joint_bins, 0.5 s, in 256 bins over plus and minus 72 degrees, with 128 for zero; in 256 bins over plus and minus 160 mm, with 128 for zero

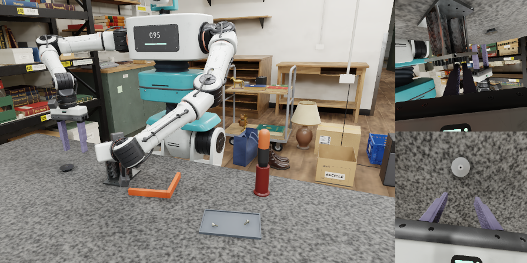R joints 87 54 -113 114 -103 68 52, 389 -242 57, 0 0 -100, 20 -98 0, 70. L joints 60 14 -78 36 142 -95 67, 438 -3 125, -55 -80 -24, 82 -57 0, 8. Torso joints 385. Base. Camera 1063 647 451, -84 -44 -32, -45 89 -3

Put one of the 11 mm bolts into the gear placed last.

128 128 128 128 128 128 128 139 128 128 128 128 128 128 128 46 128 128 128 128
